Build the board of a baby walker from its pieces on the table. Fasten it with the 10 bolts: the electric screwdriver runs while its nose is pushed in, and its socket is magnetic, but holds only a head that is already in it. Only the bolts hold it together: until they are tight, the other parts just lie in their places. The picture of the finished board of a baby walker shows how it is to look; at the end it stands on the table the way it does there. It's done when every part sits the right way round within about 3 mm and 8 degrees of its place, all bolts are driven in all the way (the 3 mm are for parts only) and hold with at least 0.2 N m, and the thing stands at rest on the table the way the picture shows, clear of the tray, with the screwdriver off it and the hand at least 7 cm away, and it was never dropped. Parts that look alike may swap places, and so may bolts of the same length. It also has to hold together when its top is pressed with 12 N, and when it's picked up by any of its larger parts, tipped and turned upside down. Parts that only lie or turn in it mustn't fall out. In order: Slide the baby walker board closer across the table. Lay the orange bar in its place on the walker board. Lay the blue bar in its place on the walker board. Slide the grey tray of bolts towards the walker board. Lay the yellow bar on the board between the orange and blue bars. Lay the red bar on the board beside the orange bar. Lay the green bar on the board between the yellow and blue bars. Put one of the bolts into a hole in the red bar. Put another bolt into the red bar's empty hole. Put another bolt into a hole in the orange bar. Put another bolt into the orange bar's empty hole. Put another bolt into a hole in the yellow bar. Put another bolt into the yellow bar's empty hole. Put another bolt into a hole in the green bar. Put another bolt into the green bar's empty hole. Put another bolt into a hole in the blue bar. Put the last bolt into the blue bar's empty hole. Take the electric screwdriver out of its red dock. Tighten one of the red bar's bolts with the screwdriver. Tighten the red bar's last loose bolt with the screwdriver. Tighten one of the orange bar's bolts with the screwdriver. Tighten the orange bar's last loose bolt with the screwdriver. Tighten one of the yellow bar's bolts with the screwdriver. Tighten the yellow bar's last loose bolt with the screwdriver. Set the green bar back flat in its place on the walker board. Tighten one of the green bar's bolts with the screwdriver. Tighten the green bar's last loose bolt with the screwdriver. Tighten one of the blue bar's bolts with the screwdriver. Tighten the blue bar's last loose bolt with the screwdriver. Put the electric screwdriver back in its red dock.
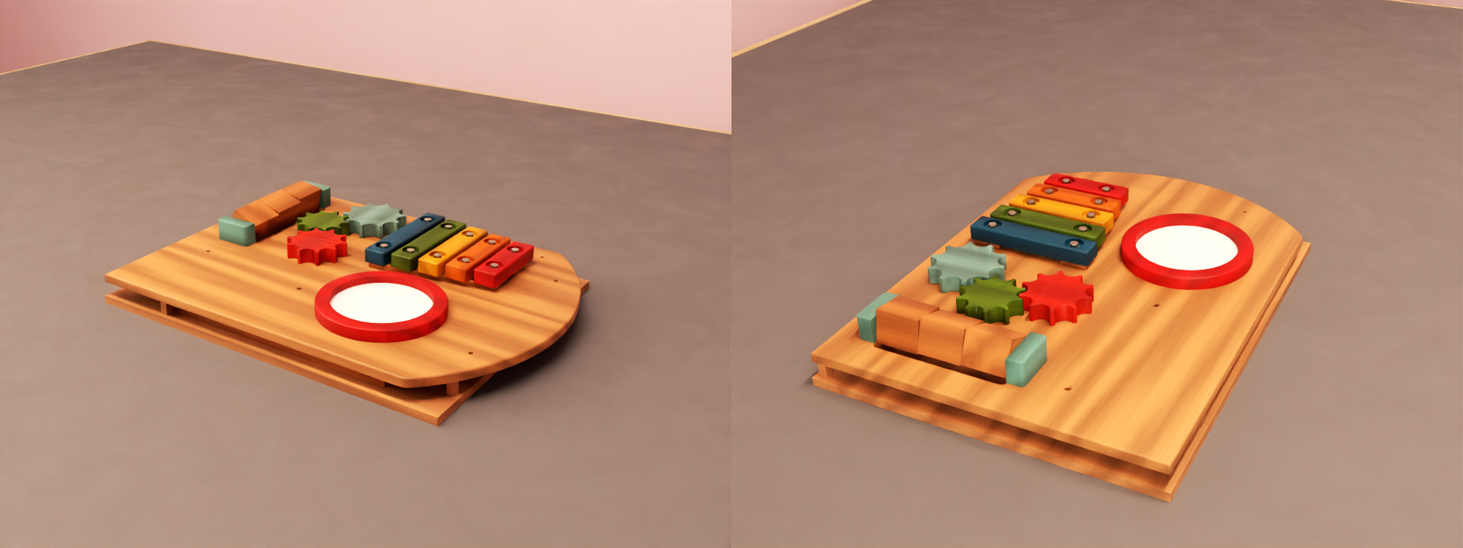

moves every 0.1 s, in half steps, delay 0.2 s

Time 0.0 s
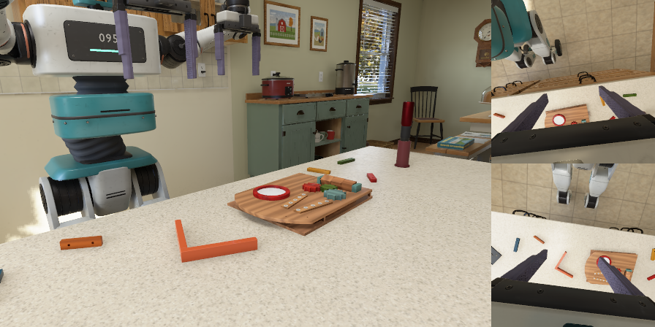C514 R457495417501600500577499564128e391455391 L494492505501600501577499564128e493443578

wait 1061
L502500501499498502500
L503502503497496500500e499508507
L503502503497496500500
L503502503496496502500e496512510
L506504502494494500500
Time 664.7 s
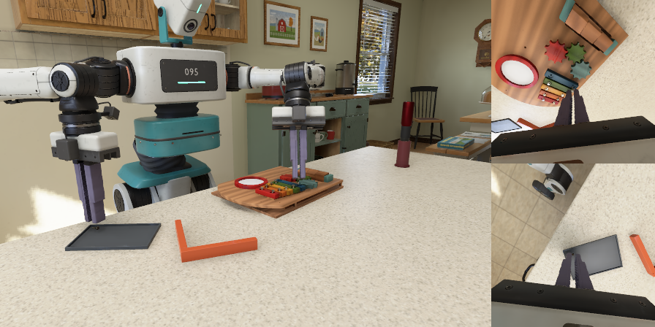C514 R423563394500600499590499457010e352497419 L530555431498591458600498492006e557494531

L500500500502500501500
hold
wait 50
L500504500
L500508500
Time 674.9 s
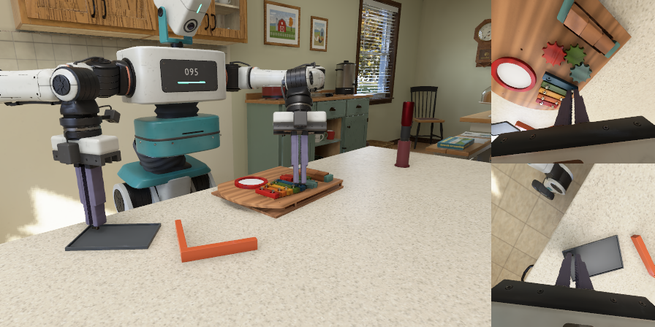C514 R423566395500600499590499457010e352498419 L531559431497591459600499492010e557495530

R500506500500500500497 L490472499498502499495
L473458495497506495500
L447456491495508490500
R498500499500500500497 L424466489493512486500
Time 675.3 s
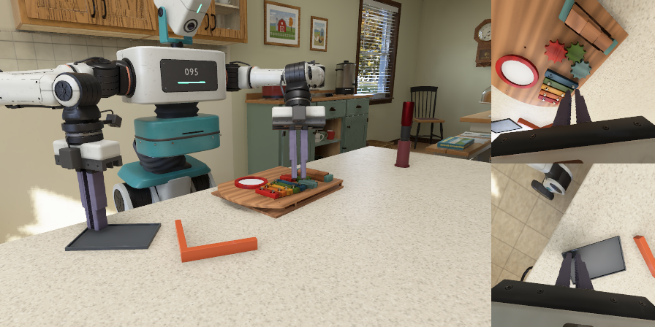C514 R423567395500600499590499457003e352498419 L527551430499590457599496489010e557493530

L411476489493514483500
L407478485493514483500
R500500500500500500504 L406478486493514483500
L409480492493514483500
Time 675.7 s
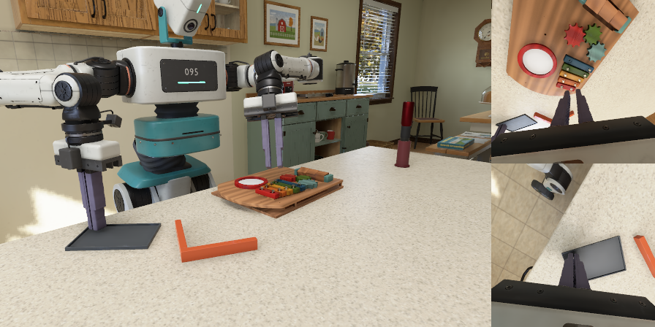C514 R423567395500600499590499457002e352498419 L510546428504588453597485481015e552487521

L412482492493514483500
L417482489495512485500
L427482489495510488500
L441486491495510490500
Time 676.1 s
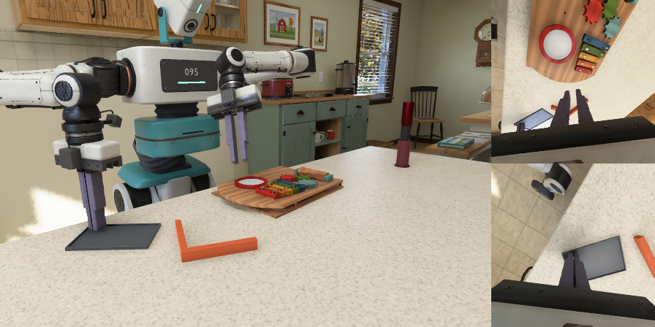C514 R423567395500600499590500457002e352498419 L489541425511584447591470471015e542482509

L458490493497508492500
L474494496
L487496499500502497500
L496498499
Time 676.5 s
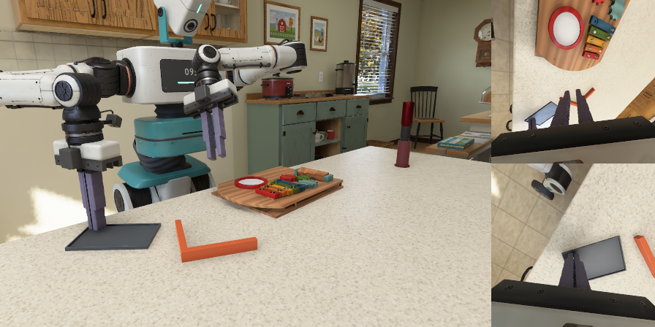C514 R423567395500600499590499457002e352498419 L481539424513583445588465468015e535479503

hold
hold
hold
hold
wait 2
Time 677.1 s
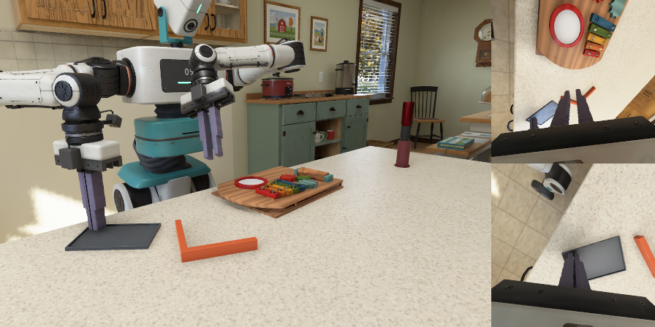C514 R423567395500600499590499457002e352498419 L480539424513583445588465468015e534479503

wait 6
R501492498
R503486497
R509486492
R519494485e519496487
R519502485
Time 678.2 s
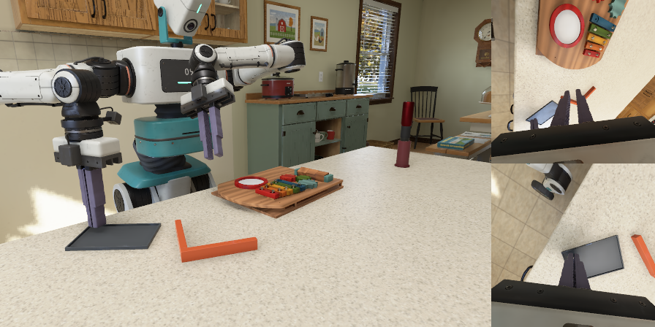C514 R425565393500600499590499457002e353498419 L480539424513583445588465468015e534479503

R512510489
R505514497
R501512498498500499514
R501508498500500500507
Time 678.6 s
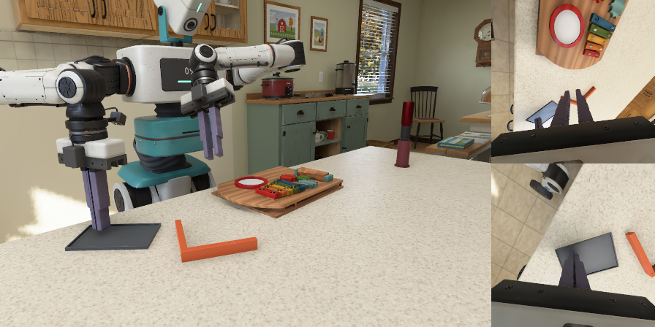C514 R427567391500600499590500457002e356498417 L480539424513583445588465468015e534479503

R500502500500500500500
hold
R500502500
hold
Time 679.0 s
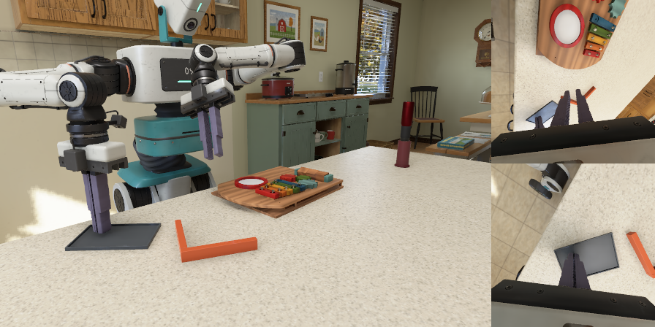C514 R427567391500600499590499457002e356498417 L480539424513583445588465468015e534479503

hold
hold
hold
hold
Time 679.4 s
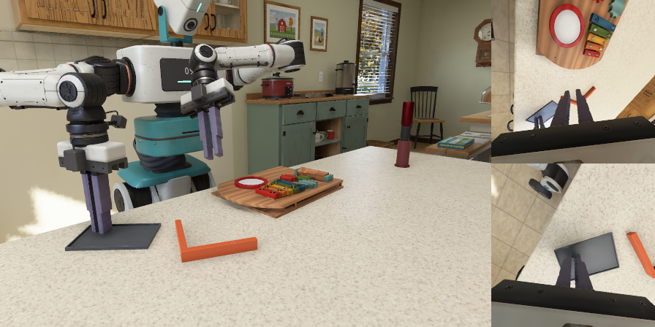C514 R427568391500600499590499457009e356498417 L480539424513583445588465468015e534479503

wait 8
R500496500
R499484502 L499500502
R500466500500504500500
R500444500500514503500
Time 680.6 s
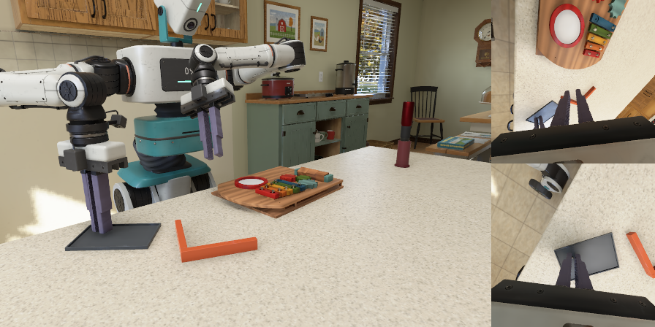C514 R427565391500600499590499456009e356498417 L480539424513583445588465468015e534479503

R500442500502528507500
R497466500504550511500
R495490503504568514500
R493500505503574518500
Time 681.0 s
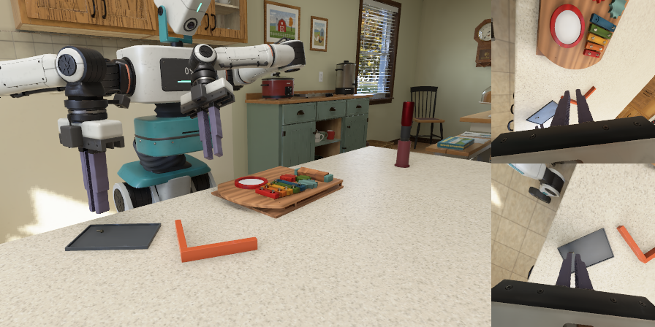C514 R427556391494600501573505432009e359497415 L480539424513583445588465468015e534479503

R493500505500574518500
R492498503497574519500 L502500501
R489498504494572522500
R492498503493572523500 L500500500
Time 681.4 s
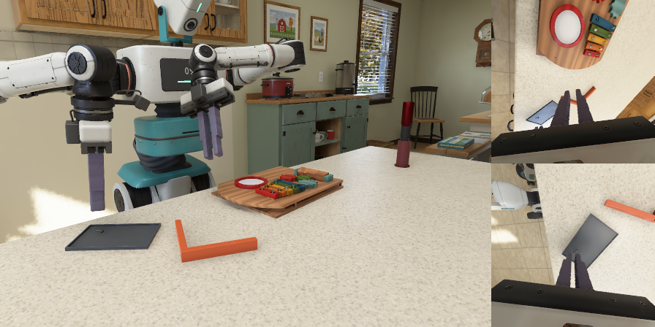C514 R424555392483598507524512404009e364498412 L480539424513583445588465468015e534479503

R495500503492570522500e525492490
R495502503489566522500e522476490
R496510502489558519500e521478492
R497528503492542515500
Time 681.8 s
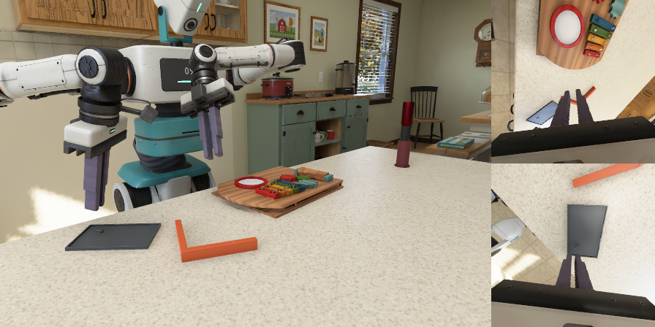C514 R423556393471595512472504404009e370496410 L480539424513583445588465468015e534479503

R497540503495524509500
R496534502497510503500
R500520500
R500510500
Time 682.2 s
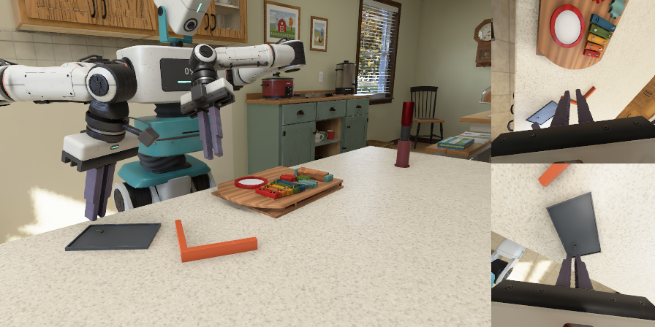C514 R422563393468594515457500410009e373496409 L480539424513583445588465468015e534479503

hold
hold
hold
hold
hold
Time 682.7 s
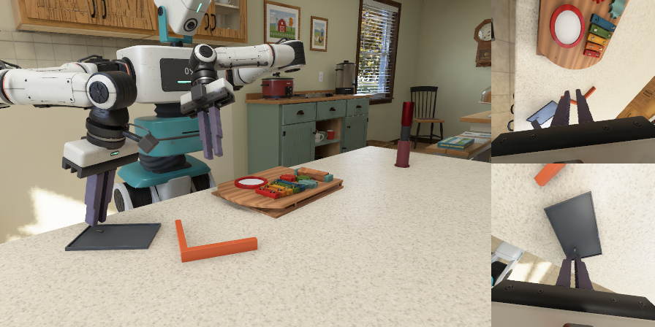C514 R422564393469594514457500410009e372497409 L480539424513583445588465468015e534479503

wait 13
R500502500
R498508499
R500514497
R500514497
R500514497
R498512499
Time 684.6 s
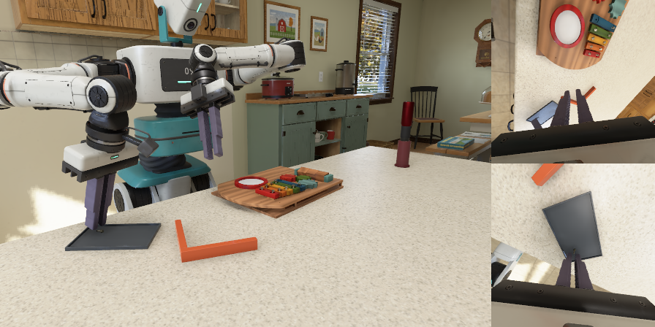C514 R422566393469594515457500410009e373498409 L480539424513583445588465468015e534479503

R500508500
R500504500
hold
hold
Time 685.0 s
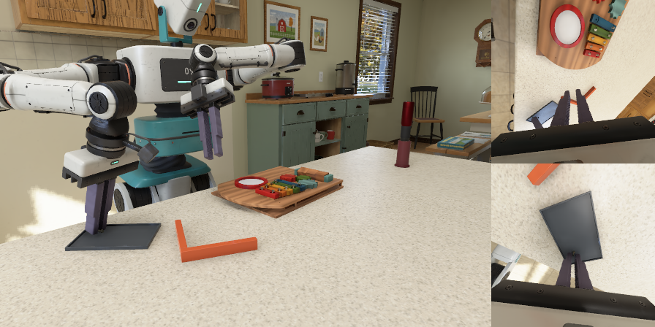C514 R422568393469594514457499410009e373498409 L480539424513583445588465468015e534479503

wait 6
R500502500500500500497
hold
hold
hold
hold
R500502500500500500497
hold
hold
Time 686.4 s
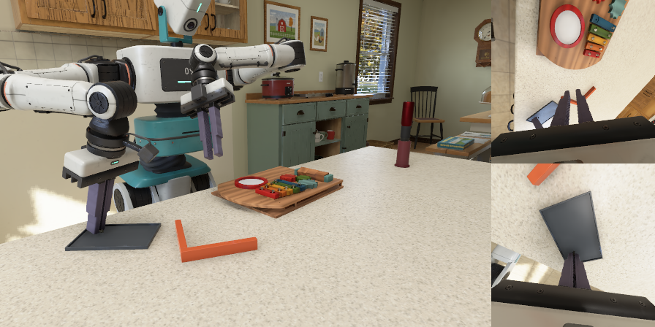C514 R422568393469594514457499410002e373498409 L480539424513583445588465468015e534479503

R500500500500500500504
R502490501
R503474500
R511452502507494495500
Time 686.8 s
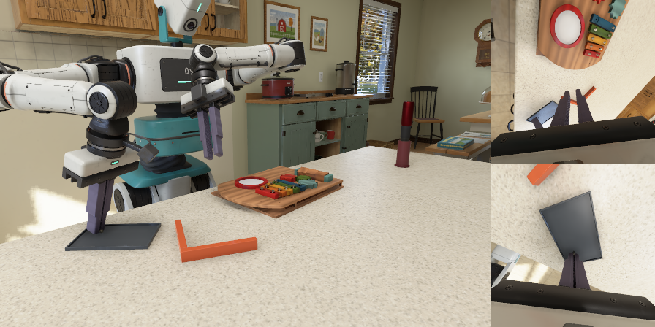C514 R422566393469594514457499410002e373498409 L480539424513583445588465468015e534479503

R522438506513484488500
R538452512524468476500
R551476515533456465500
R558488519536450459500
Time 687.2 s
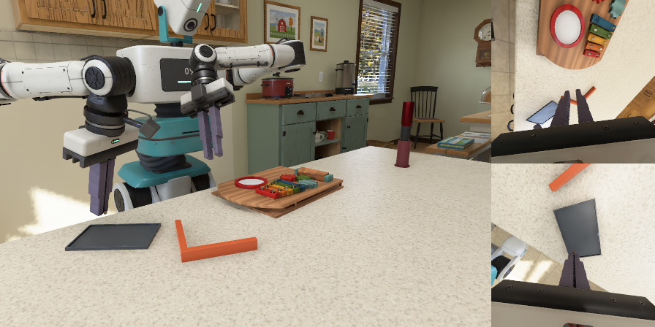C514 R427556394476595520470512405002e373495409 L480539424513583445588465468015e534479503

R562488523532450454500
R562486523528450450500e510504498
R561484521526452449500
R559484520522454448500
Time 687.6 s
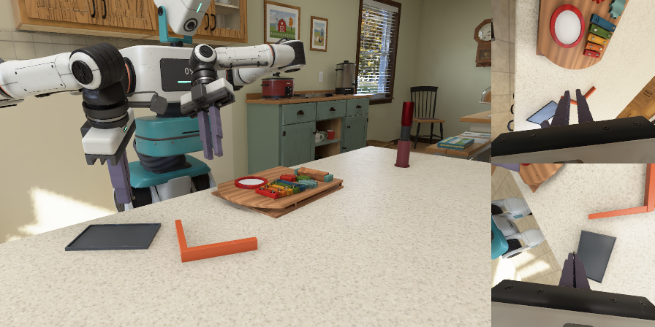C514 R442553399499591540522540411002e376497408 L480539424513583445588465468015e534478503

R558488522519454445500
R558486522517454441500
R559486520514456438500
R561486519510460437500
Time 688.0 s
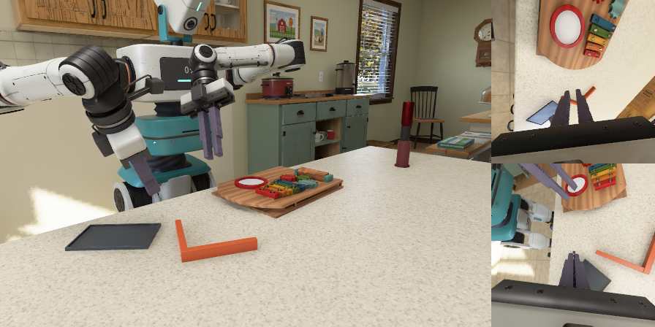C514 R455550404520580556566532432002e380501408 L480539424513583445588465468015e534478503

R558484519508462436500
R556482518507466434500
R556484518505468433500
R562492530502474438500
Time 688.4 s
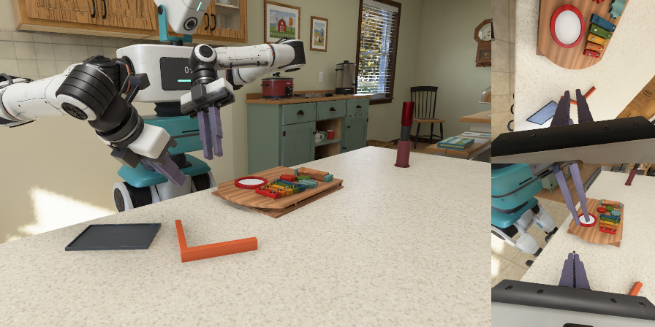C514 R468546408538562569589496455002e384507408 L480539424513583445588465468015e534478503

R565502547501480448500
R553510552499488467500
R534512549499496486500
R519510536500500494500e493508502
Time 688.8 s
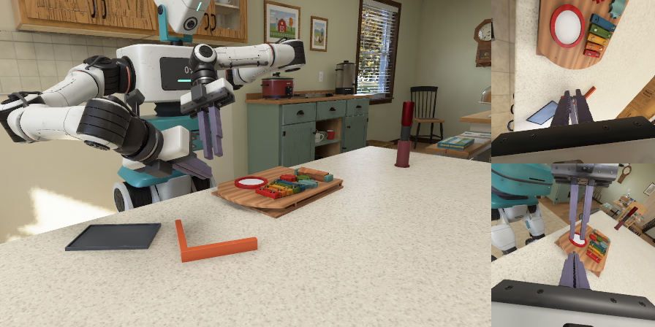C514 R481547417546548575588466467002e388515410 L480539424513583445588465468015e534478503

R511510521
R506504508
R502502504
hold
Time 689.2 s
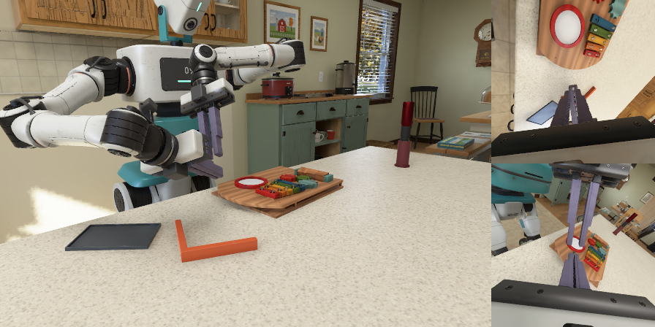C514 R483548422547547575588465467002e387517410 L480539424513583445588465468015e534478503

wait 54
L500500500500500500503
L503506497
L505514494500500500496
L504518493
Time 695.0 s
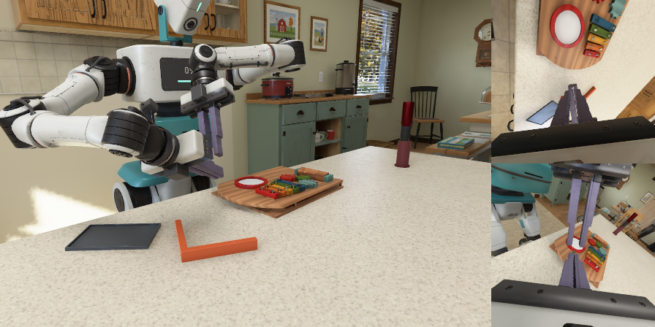C514 R483548422547547575588465467002e387517410 L480540424513583445588465468018e534479503

L502516491
L501514490
L501510493
L500506497
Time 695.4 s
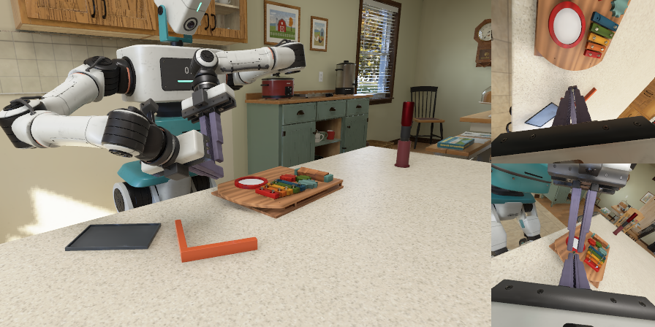C514 R483548422547547575588465467002e387517410 L481543422513583445588465468011e534481502

hold
hold
L500500500500500500497
L500500500500500500497
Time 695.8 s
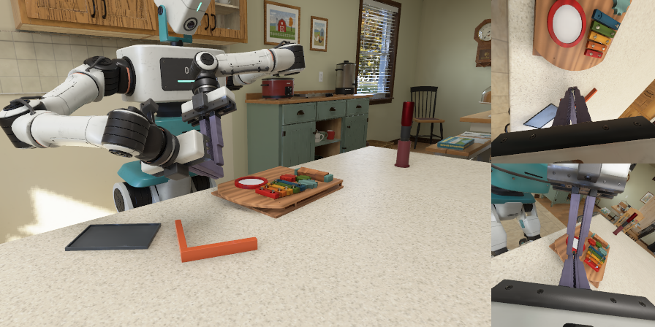C514 R483548422547547575588465467002e387517410 L481544422513583445588465468011e534481502

hold
hold
L500500500500500500497
hold
hold
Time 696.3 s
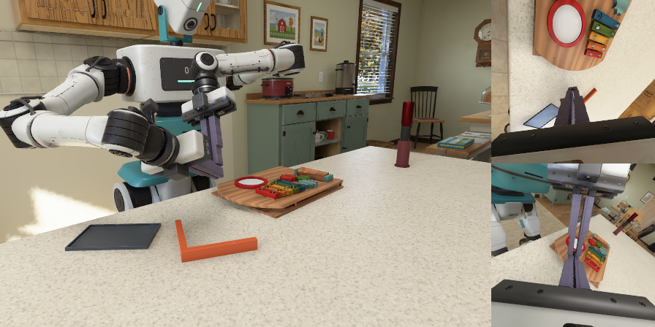C514 R483548422547547575588465467002e387517410 L481544422513583445588465468006e534481502

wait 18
R500500500500500500514
R500500500500500500508
hold
hold
hold
hold
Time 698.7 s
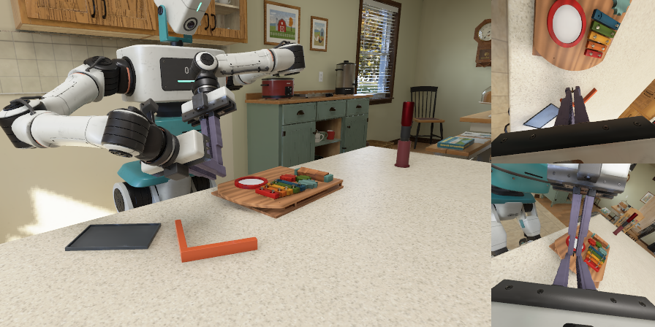C514 R483548422547547575588465467016e387517410 L481544422513583445588465468006e534481502

R498500499 L500498500
R495496490 L499490502
R489492479 L500480506500500503500
R473488461492498501500 L524486518502494507500
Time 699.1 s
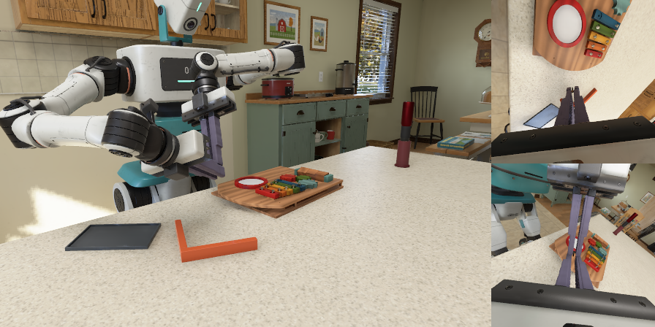C514 R483548421547547575588465467010e387517410 L481543422513583445588465468006e534481502

R457486446477496502500 L556500530504488514500
R451492449456494502500 L578512539506486521500
R452502463439490503500 L588518542507484522500
R451508471431486506500 L591520545508484521500
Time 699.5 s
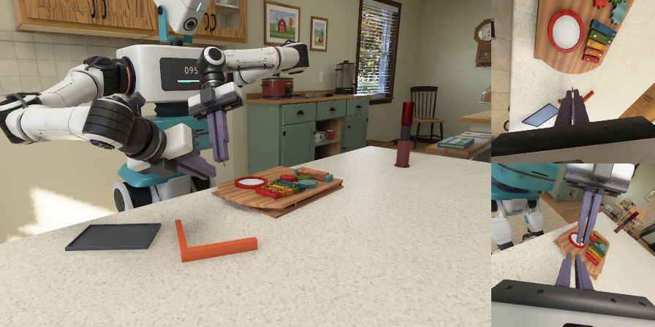C514 R474545411545560566589460476010e383511409 L491543428509585448593474474006e544482511

R451508471430484508500 L589518544508484521500
R453508469430480510500 L585518543508482521500
R454506470431480512500 L578518539508484518500
R457504470437480514500 L559530530507488514500
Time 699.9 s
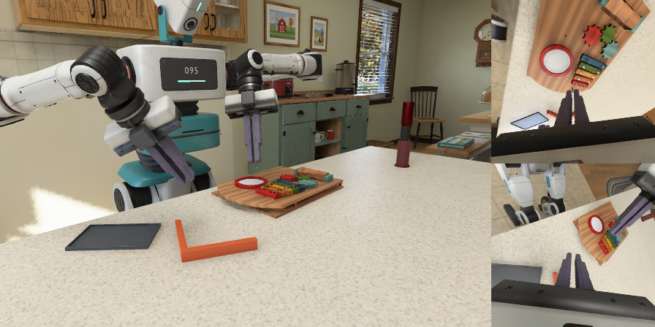C514 R465547406537586536591459504010e372503410 L509546436502588453598489483006e556487529

R458502472443482517500 L538538520503492508500
R464500477451484516500 L519536511503496503500
R470498482461486514500 L507524504
R481500489475492510500
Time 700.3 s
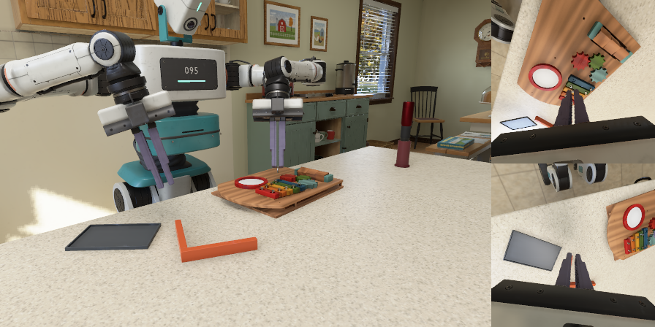C514 R455547399523597493592481535010e367499411 L520554443497590457600499491006e560492537

R490500494486496507500 L500504500
R495500496492498503500
hold
hold
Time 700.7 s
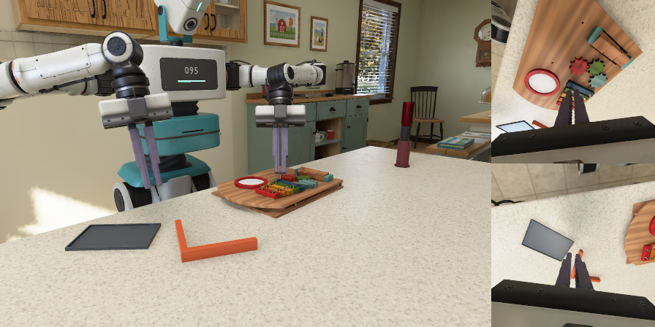C514 R452547397518596480591491541010e367499411 L520555443497590457600499491006e560493537

hold
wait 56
L501504498
L503506500
L502508501
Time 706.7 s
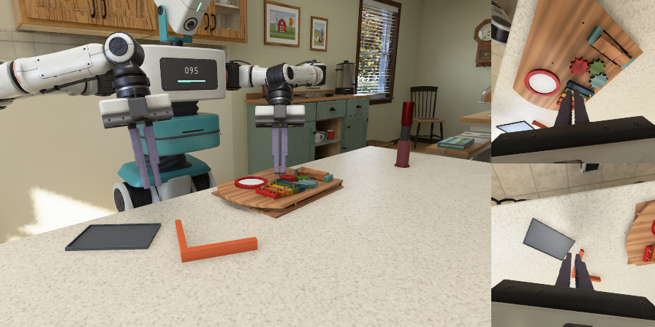C514 R452547397518596480591492541010e367499411 L520555443497590457600499491006e560493537

L500506503
L500504500
L500502500
L500502500
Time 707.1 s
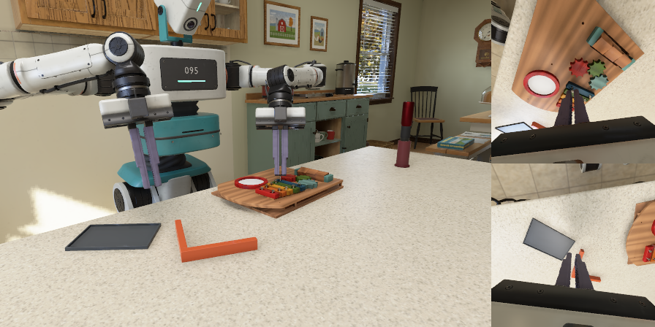C514 R452547397518596480591492541010e367499411 L521557443497590457600499491006e560493537

hold
hold
L499502502
hold
L497502500
